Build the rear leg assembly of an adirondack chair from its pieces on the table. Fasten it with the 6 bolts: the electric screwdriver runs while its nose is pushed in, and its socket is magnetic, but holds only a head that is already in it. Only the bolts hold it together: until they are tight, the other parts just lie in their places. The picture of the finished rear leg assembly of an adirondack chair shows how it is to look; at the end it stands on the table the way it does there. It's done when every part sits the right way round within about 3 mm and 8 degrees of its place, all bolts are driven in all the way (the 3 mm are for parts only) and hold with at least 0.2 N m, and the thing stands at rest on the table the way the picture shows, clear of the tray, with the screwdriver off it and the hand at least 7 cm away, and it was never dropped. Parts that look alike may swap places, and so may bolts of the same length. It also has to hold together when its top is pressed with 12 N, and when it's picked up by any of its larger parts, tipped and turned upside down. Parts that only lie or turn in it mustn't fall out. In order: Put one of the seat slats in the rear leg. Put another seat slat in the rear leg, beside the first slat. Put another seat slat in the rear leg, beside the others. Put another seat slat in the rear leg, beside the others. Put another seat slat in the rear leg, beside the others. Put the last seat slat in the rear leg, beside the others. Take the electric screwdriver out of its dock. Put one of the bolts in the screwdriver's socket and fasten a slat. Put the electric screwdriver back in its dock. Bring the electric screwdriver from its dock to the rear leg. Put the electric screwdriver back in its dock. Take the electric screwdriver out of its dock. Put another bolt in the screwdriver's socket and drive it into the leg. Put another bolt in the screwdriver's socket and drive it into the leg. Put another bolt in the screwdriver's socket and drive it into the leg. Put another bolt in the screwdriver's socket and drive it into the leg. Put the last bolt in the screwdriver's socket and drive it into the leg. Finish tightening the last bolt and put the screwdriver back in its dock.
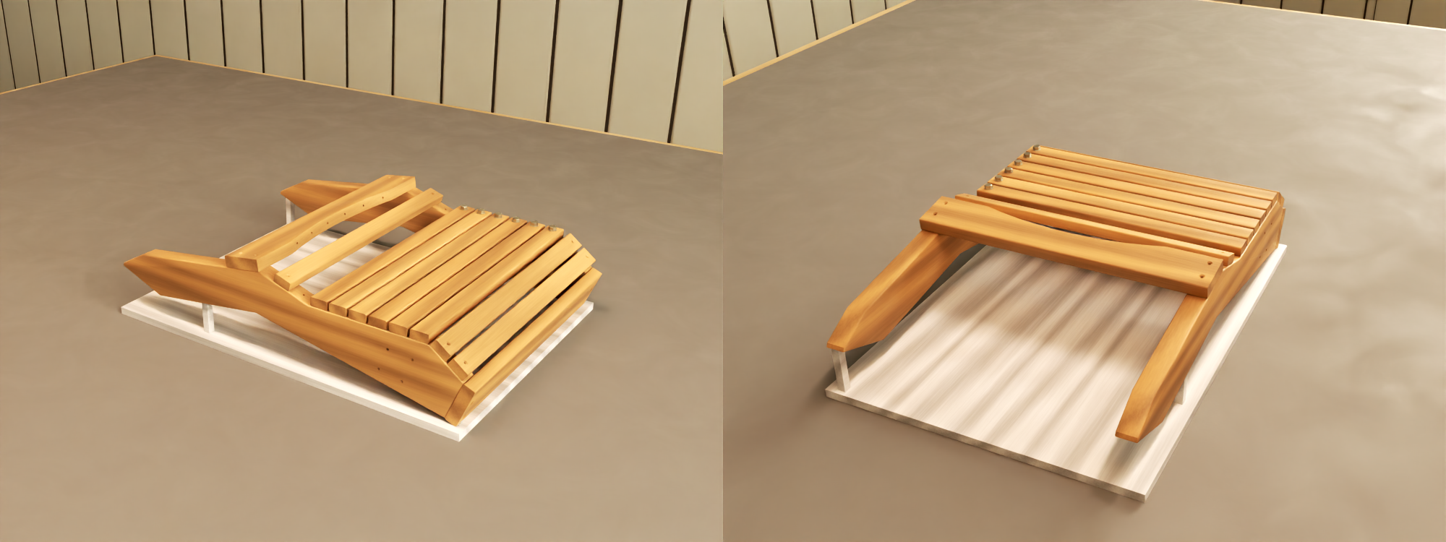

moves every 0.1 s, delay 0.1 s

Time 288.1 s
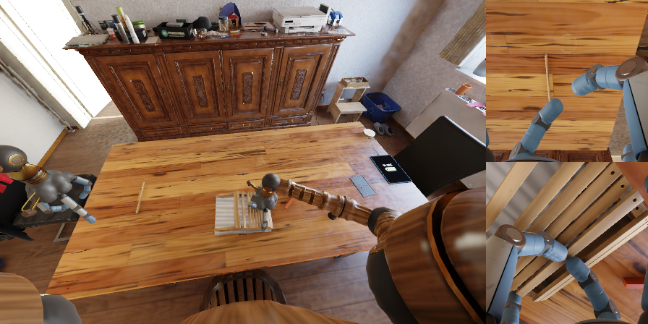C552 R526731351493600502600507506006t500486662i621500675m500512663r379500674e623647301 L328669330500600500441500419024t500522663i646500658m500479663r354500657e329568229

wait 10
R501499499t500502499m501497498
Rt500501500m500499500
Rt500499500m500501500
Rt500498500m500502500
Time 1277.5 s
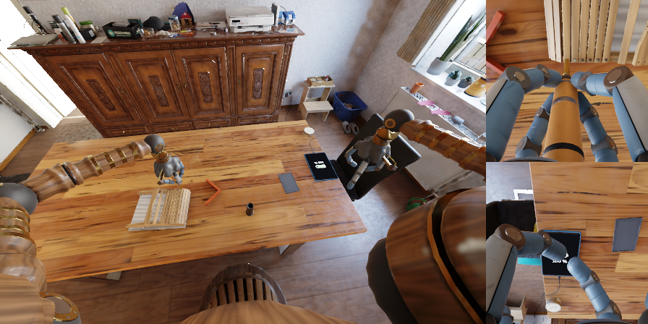C552 R639670377501600500419500559010t500485663i646500658m500514663r354500658e668582277 L407704379501600501433501426023t500521679i523500679m500478678r480500678e351602295

Lt502480488
L499501499t501489494i481500490m500517491r517500491
Lt500499499i498500499m500502499r502500499
Lt500501500i501500500m500499500r499500500
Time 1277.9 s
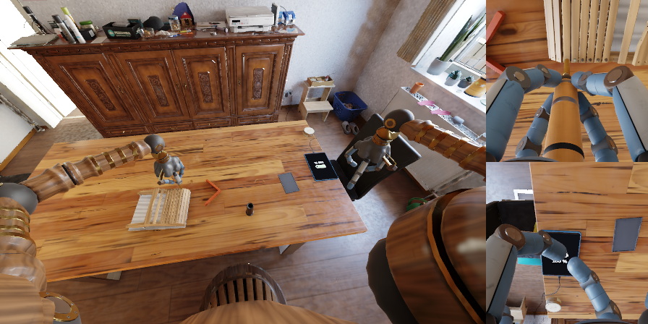C552 R639670377501600500419500559010t500485663i646500658m500514663r354500658e668582277 L407704379501600501433501426025t500522679i524500679m500478678r479500679e351602295

Lt500501500i501500500m500499500r499500500
Lt500501499i501500499m500499499r499500499
hold
hold
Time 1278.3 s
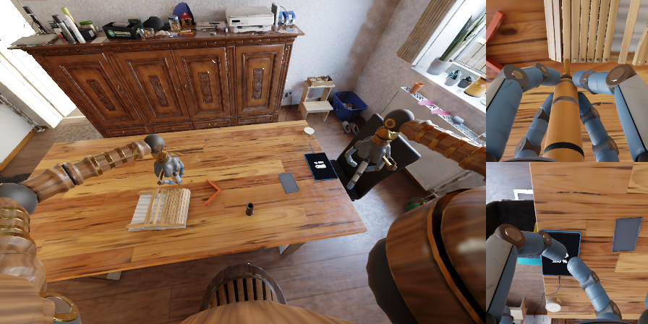C552 R639670377501600500419500559010t500485663i646500658m500514663r354500658e668582277 L407704379501600501433501426028t500524679i526500679m500476678r478501679e351602295

L500501498
L500501498500500501500
L500502499
L500502499i499500500
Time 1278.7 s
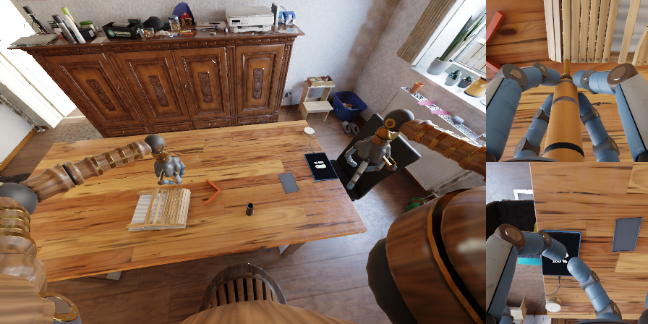C552 R639670377501600500419500559010t500485663i646500658m500514663r354500658e668582277 L407704379500600501433501426029t500524678i526500679m500476678r477500678e352602295

hold
hold
hold
hold
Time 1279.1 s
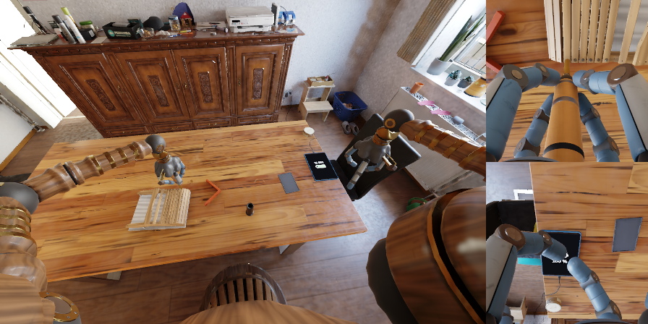C552 R639670377501600500419500559010t500485663i646500658m500514663r354500658e668582277 L407704379500600501433501426029t500524678i525500679m500476678r477500678e352602296

hold
hold
hold
Li499500500
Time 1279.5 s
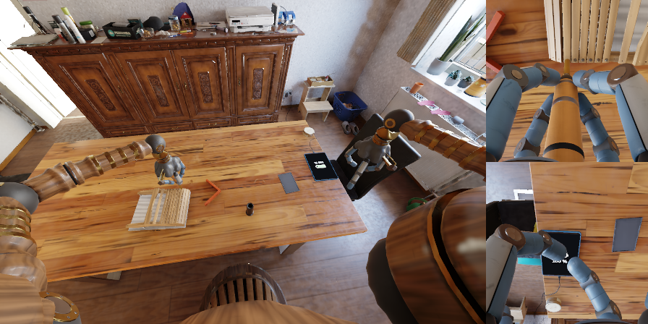C552 R639670377501600500419500559010t500485663i646500658m500514663r354500658e668582277 L407704379500600501433501426029t500524678i525500679m500476678r477500678e352602296

Lr501499500
hold
hold
Lr501500500
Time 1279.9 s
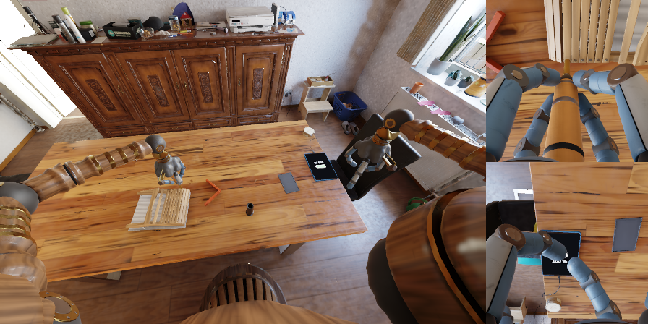C552 R639670377501600500419500559010t500485663i646500658m500514663r354500658e668582277 L407704379500600501433501426029t500524678i525500679m500476678r477500678e352602296

hold
hold
hold
Lr501500500
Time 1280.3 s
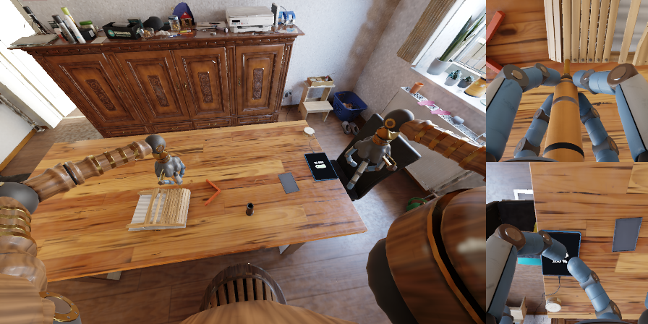C552 R639670377501600500419500559010t500485663i646500658m500514663r354500658e668582277 L407704379500600501433501426029t500524678i525500679m500476678r477500679e352602296

hold
hold
hold
Lr501500499
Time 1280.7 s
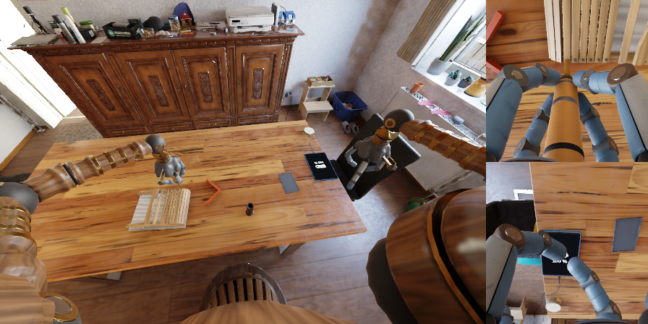C552 R639670377501600500419500559010t500485663i646500658m500514663r354500658e668582277 L407704379500600501433501426029t500524678i525500679m500476678r477500679e352602296

hold
Li499499500
hold
hold
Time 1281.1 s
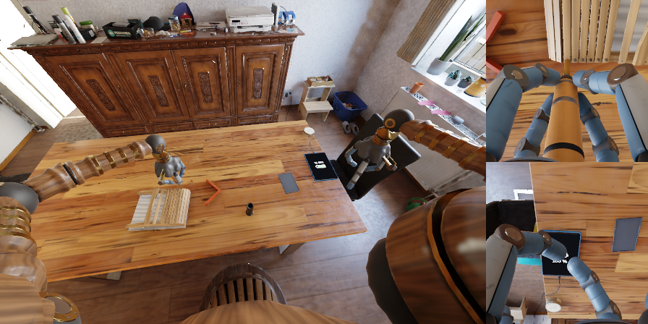C552 R639670377501600500419500559010t500485663i646500658m500514663r354500658e668582277 L407704379500600501433501426029t500524678i525500679m500476678r477500678e352602296

hold
hold
hold
Li498500499
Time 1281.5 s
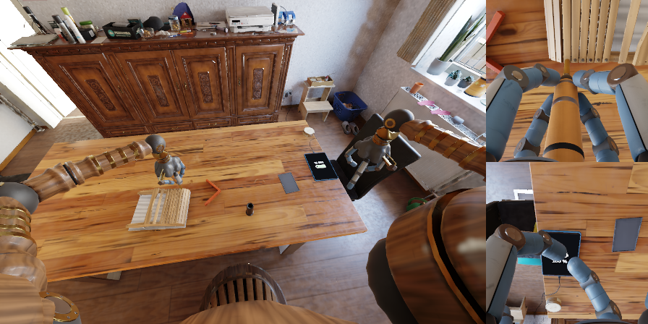C552 R639670377501600500419500559010t500485663i646500658m500514663r354500658e668582277 L407704379500600501433501426029t500524678i525500679m500476678r477500678e352602296

hold
hold
hold
hold
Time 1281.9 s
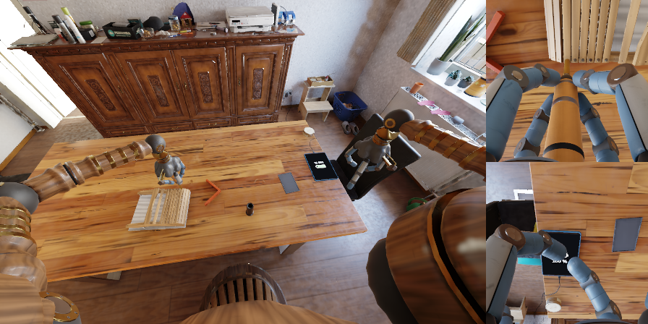C552 R639670377501600500419500559010t500485663i646500658m500514663r354500658e668582277 L407704379500600501433501426029t500524678i525500679m500476678r477500678e352602296

Li499501499r502500499
hold
hold
hold
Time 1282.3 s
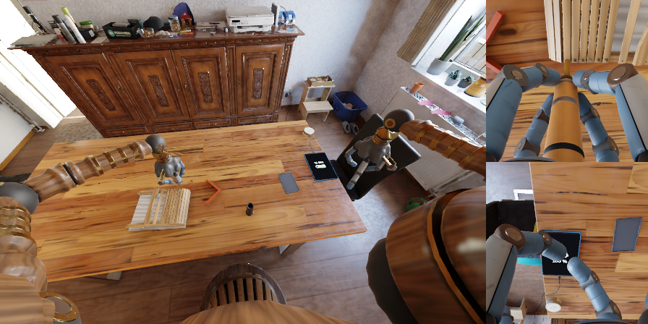C552 R639670377501600500419500559010t500485663i646500658m500514663r354500658e668582277 L407704379500600501433501426029t500524678i525500679m500476678r477500678e352602296

hold
hold
hold
hold
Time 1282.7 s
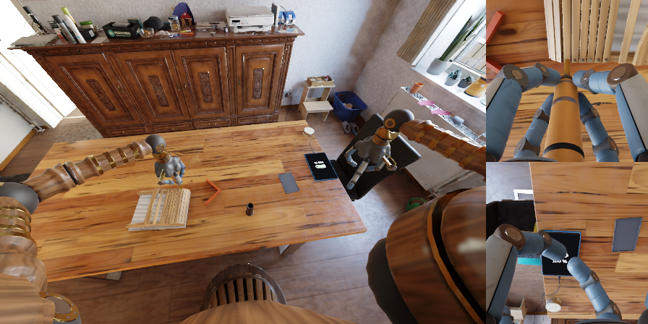C552 R639670377501600500419500559010t500485663i646500658m500514663r354500658e668582277 L407704379500600501433501426029t500524678i525500679m500476678r478500678e352602296

hold
hold
Li498500500
Lt500496501i499500500m500503501r499500500
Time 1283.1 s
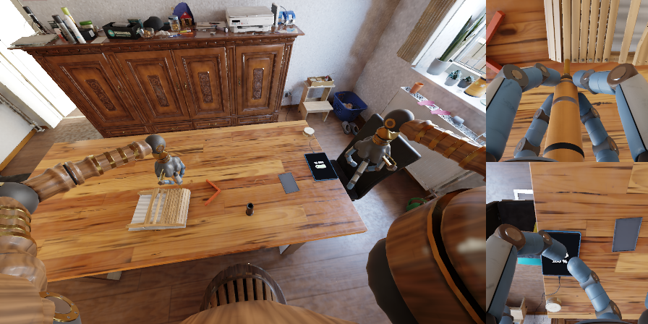C552 R639670377501600500419500559010t500485663i646500658m500514663r354500658e668582277 L407704379500600501433501426029t500524678i525500679m500476678r478500678e352602296

Li500499500
L499502498t500501501m500500501
L499504499t500496497i491500496m500506496r507500497
L499505499t500491494i485500492m500513492r514500493
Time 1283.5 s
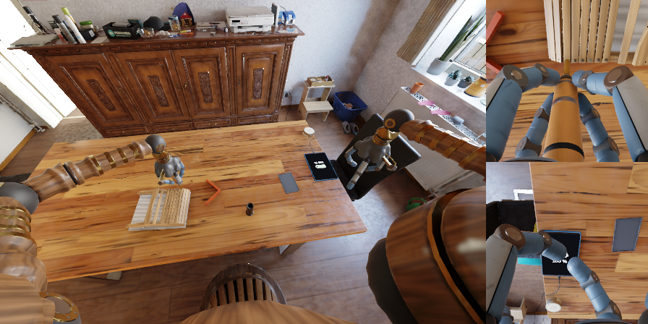C552 R639670377501600500419500559010t500485663i646500658m500514663r354500658e668582277 L407704379500600501433501426028t500523680i525500679m500476679r477500678e352602296

L499506499t500487493i480500490m500518490r518500491
L499507499t500488493
L499508499i482500491
L499509498m500516491
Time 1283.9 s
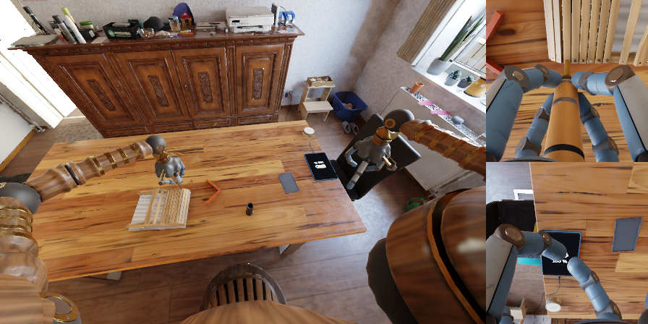C552 R639670377501600501419500559010t500485663i646500658m500514663r354500658e668582278 L407705380500600501433501426024t500522678i523500678m500478678r479500677e352603296

L499510498i481500490r517500491e502502502
L499510498
L499511498
hold
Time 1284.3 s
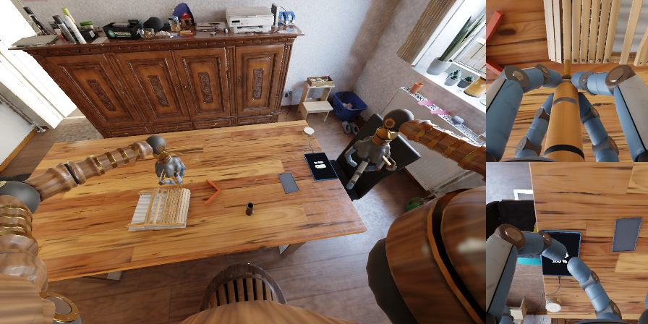C552 R639670377501600501419500559010t500485663i646500658m500514663r354500658e667582278 L407705380500600501433501426024t500522678i523500678m500478677r479501677e352602297

L499512498
hold
L499513497
hold
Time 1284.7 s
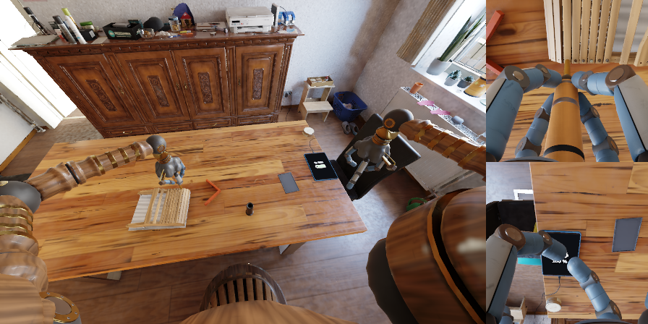C552 R639670377501600501419500559010t500485663i646500658m500514663r354500658e667582279 L407705380500600501433501426024t500522678i523500678m500478677r479501677e352602297

L498514497
L498515497
hold
L499516498
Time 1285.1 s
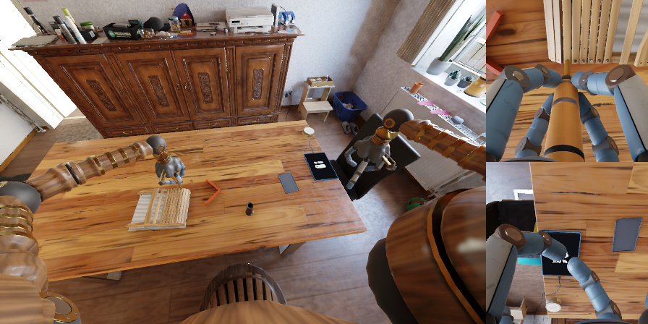C552 R639670377501600501419500559010t500485663i646500658m500514663r354500658e667582279 L406705381500600501433501426024t500522678i523500678m500478677r479501677e352602297

L499517498
hold
L498518497
hold
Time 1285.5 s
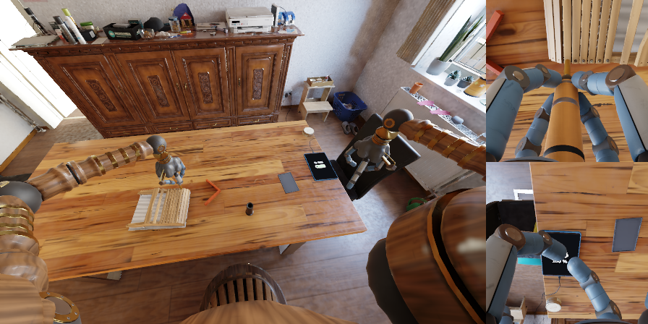C552 R639670378501600501419500559010t500485663i646500658m500514663r354500658e667582279 L406706381500600501433501426024t500522678i523500678m500478677r479501677e352603298

hold
hold
L499518497
hold
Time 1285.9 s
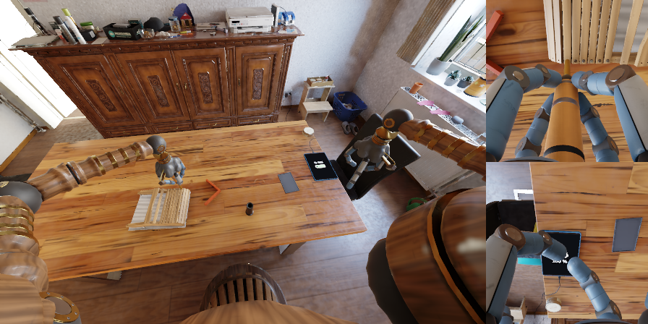C552 R639670378501600501419500559010t500485663i646500658m500514663r354500658e667582279 L406706381500600501433501426024t500522678i523500678m500478677r479501677e352603298

hold
hold
hold
L499518497
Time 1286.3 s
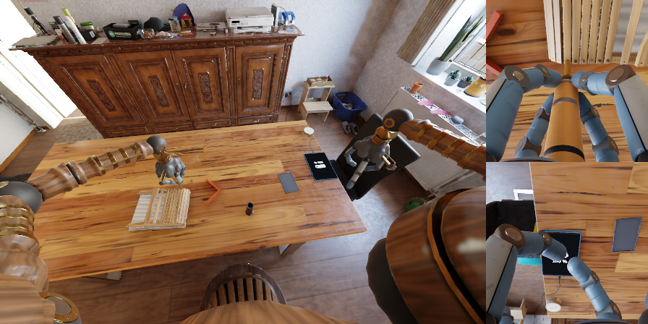C552 R639670378501600501419500559010t500485663i646500658m500514663r354500658e667582279 L406706381500600501433501426024t500522678i523500678m500478677r479501677e352603298

hold
hold
L499518498
hold
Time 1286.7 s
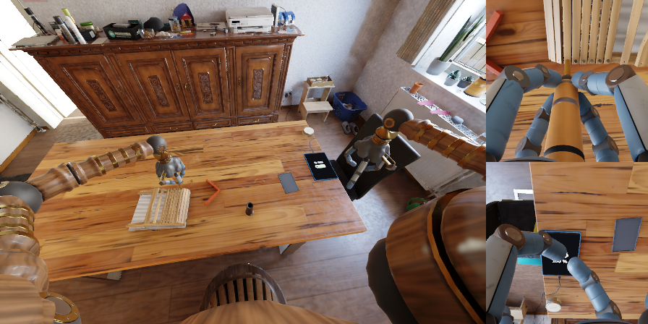C552 R639670378501600501419500559010t500485663i646500658m500514663r354500658e667582279 L407706381500600501433501426024t500522678i523500678m500478677r479501677e352603298

hold
L498518497
hold
L499512497
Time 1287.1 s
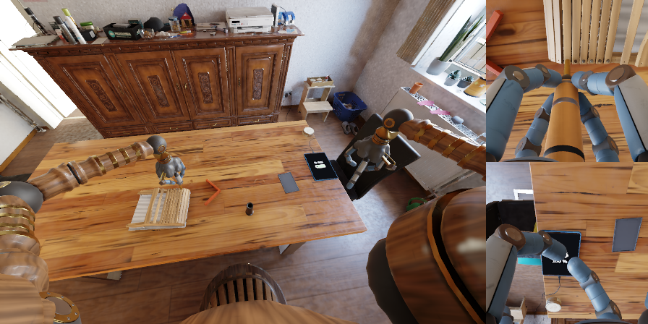C552 R639670378501600501419500559010t500485663i646500658m500514663r354500658e667582279 L406706381500600500433500426024t500522678i523500678m500478677r479501677e352603298

L499502497
L499497498
L499497498
hold
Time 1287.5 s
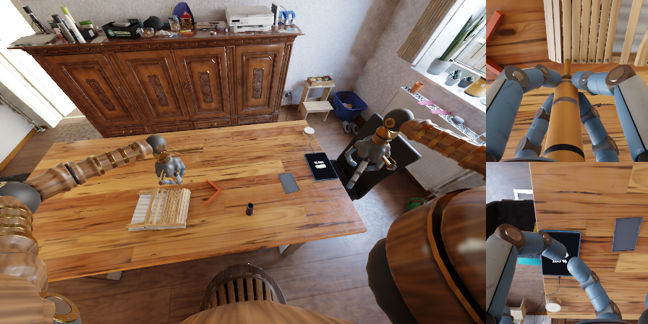C552 R639669377501600500419500559010t500485663i646500658m500514663r354500658e668581277 L407705380500600500433500426024t500522678i523500678m500478677r479501678e353602296

hold
hold
hold
hold
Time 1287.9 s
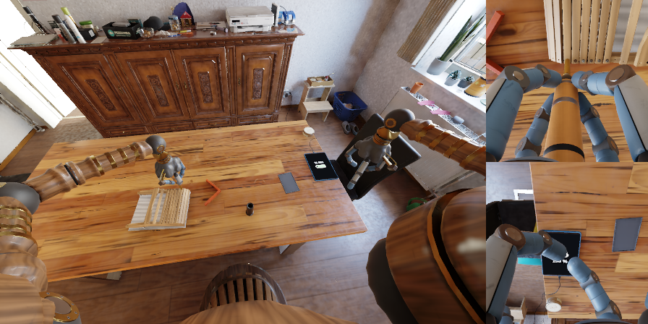C552 R639669377501600501419500559010t500485663i646500658m500514663r354500658e668581277 L407705379500600501433501426025t500522678i523500678m500478678r479501678e352602296

hold
hold
hold
hold
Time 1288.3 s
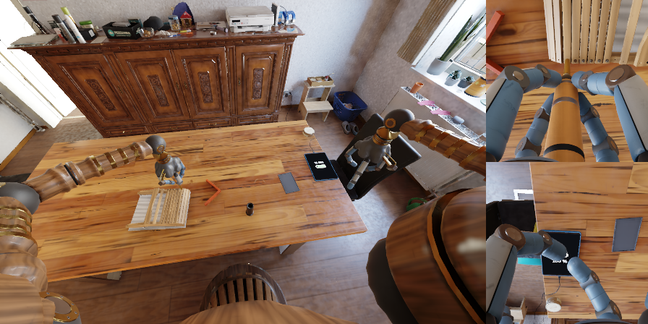C552 R639670377501600500419500559010t500485663i646500658m500514663r354500658e668581277 L407705379500600501433501426024t500522678i523500678m500478678r479501678e352602296

hold
L499504499
L499513499
L499518499
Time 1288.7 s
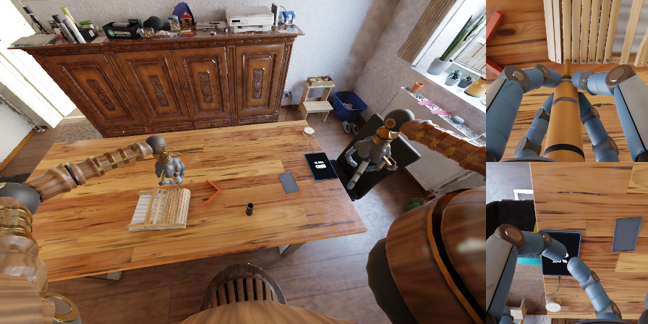C552 R639670377501600500419500559010t500485663i646500658m500514663r354500658e668581277 L407706380500600501433501426024t500522678i523500678m500478677r479501678e352603296

L499516498e505506503
L499512498
L499503498
L499496498i483509491
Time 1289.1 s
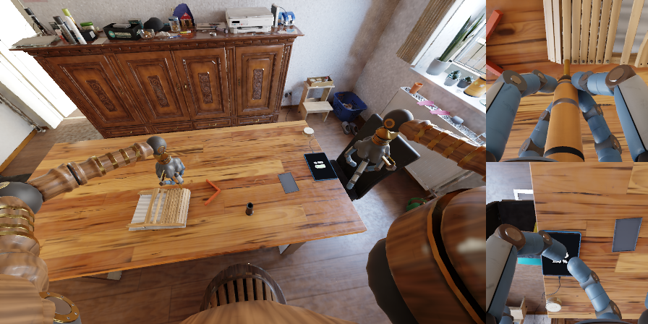C552 R639670377501600500419500559010t500485663i646500658m500514663r354500658e667582278 L406706380500600501433501425021t500521677i520488677m489480676r483511676e352603297

L500496498i485513492m512513493r512488493
Li485518493m514510495r509487495
Li483516491m510511494
L501500497
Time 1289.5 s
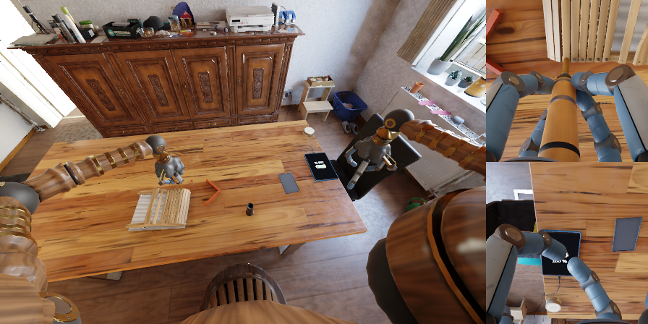C552 R639670376501600500419500559010t500485663i646500658m500514663r354500658e668582277 L407705379500600501433501426020t500521677i523488678m492481676r485510675e352602295

hold
Li480514490m506511494r508491496
Lr507491496
hold
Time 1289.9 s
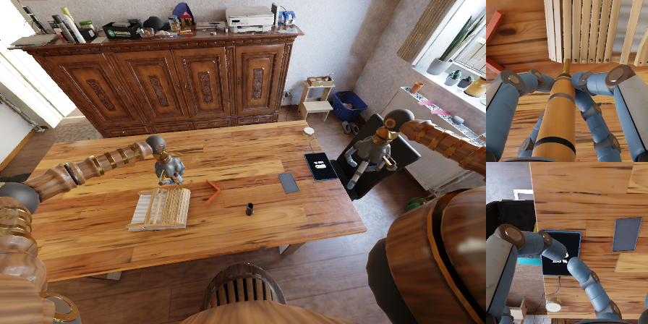C552 R639670377501600500419500559010t500485663i646500658m500514663r354500658e668582277 L407705379500600501433501426020t500521677i524489678m494481676r485509675e352602296

Li479514489
Lt501489494r507492497
Lt501489494m505511494
Lt501489494r506492497
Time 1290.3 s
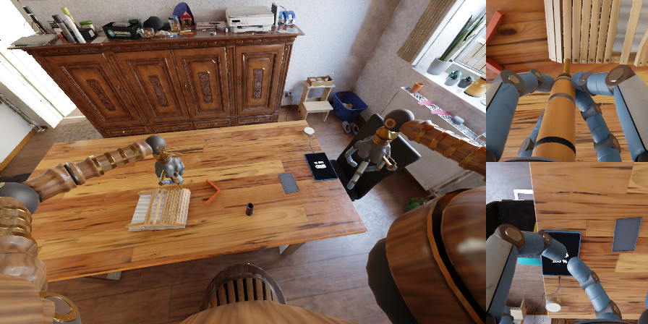C552 R639670377501600500419500559010t500485663i646500658m500514663r354500658e668582277 L407705379501600501433501426020t500521677i524489678m494481676r485509675e352602296

Lt501489494r506493497
Lt501489494i478514489
Lt501489494
Lt501489494m504511494
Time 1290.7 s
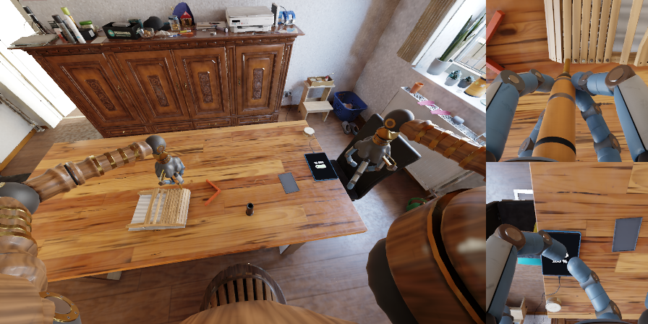C552 R639670377501600500419500559010t500485663i646500658m500514663r354500658e668582277 L407705379501600501433501426020t500521677i524489678m494481676r485509675e352602296

Lt502489494i478514488m504511495
Lt502489494
Lt502489494
Lt502488494r505494498
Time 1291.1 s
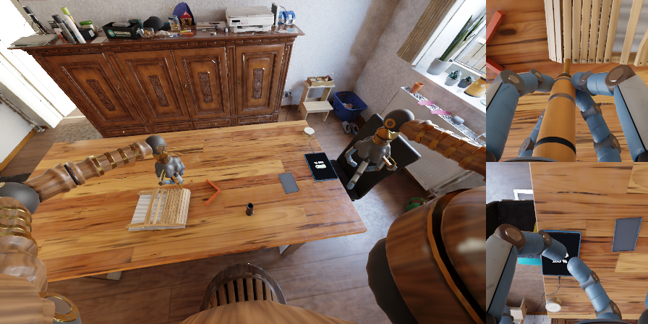C552 R639670377501600500419500559010t500485663i646500658m500514663r354500658e668582277 L407705379501600501433501426020t500521677i524489678m493481676r485509675e352602296

Lt502488494m504510495
Lt502488494
Lt502488494i477514488
Lt502488494m503510495
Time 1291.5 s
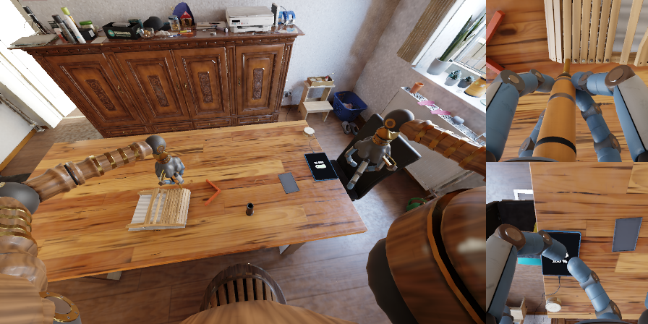C552 R639670377501600500419500559010t500485663i646500658m500514663r354500658e668582277 L407705379501600501433501426020t500521678i524489678m493481676r485509675e352602296

Lt502488494r505494498
Lt502488493
Lt502488493i477514487m503509495r504494498
Lt502488493
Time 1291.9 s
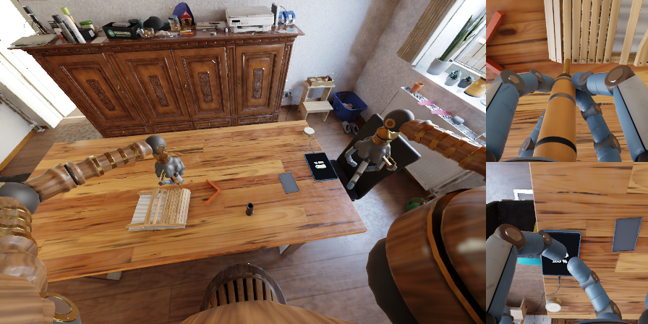C552 R639670377501600500419500559010t500485663i646500658m500514663r354500658e668582277 L407705379500600501433501426020t500521678i524489678m493481676r485509675e352602296

Lt502488493
Lt502488494m503509496
Lt502488493
Lt502488493
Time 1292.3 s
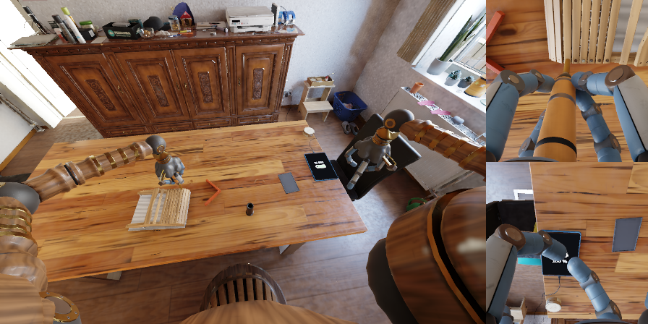C552 R639670377501600500419500559010t500485663i646500658m500514663r354500658e668582277 L407705379500600501433501426020t500521678i524489678m493481676r485509675e352602296

Lt502488494r504495499
Lt502488494m503508496
Lt502488494
Lt502488493i477514487
